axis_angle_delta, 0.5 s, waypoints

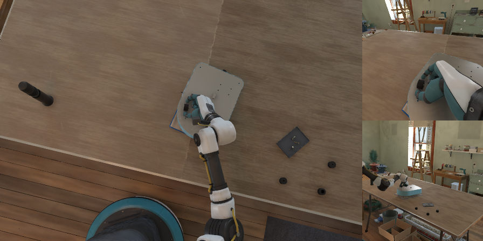R 546 -457 106, 26 56 -78, 90 -43 -1, 22, tips 15 21 124, 15 73 125, 7 44 74, -10 40 66, -21 39 60. Base. Camera 288 -355 1259, 18 -6 -98, -28 -96 0

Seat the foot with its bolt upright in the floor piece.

position: 0.0 -0.1 0.0; rotation: 0.89 -0.46 0.00 8.8; gripper: 2.2; thumb: 0.0 0.1 0.0; index: 0.0 0.1 0.0; middle: 0.0 0.0 0.0; ring: 0.0 0.0 0.0; little: 0.0 0.0 0.0
base: 0.0 0.0 0.0
